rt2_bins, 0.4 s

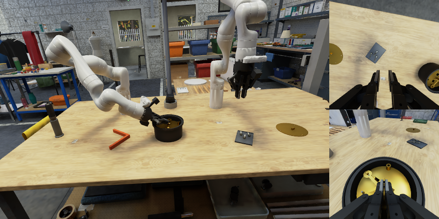R 413 -48 93, -36 75 -56, 91 42 -2, 2. L 491 304 249, 1 0 -100, 16 -99 0, 20. Camera 1205 -26 501, -92 -2 -40, 1 100 -7

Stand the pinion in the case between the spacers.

0 124 127 127 128 125 85 255 128 128 128 128 128 128 196
